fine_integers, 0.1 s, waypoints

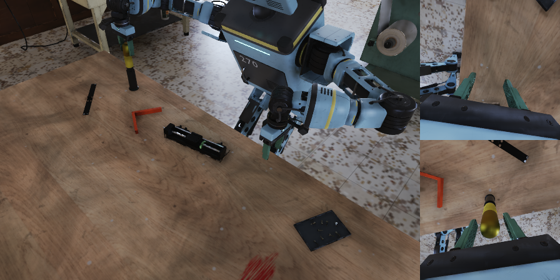R 408 -517 203, 0 0 -100, 0 -100 0, 57. L 398 289 121, 0 1 -100, 100 0 0, 61. Base. Camera 1092 660 879, -53 -50 -68, -70 72 1
40790,-51661,20277,31401,-26,-61,5699,39762,28939,12104,-22195,-22154,-42,6148,0,0,0

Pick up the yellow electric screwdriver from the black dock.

40763,-51614,17965,31431,130,61,5699,39849,28900,12100,-22209,-22173,59,6148,0,1,0
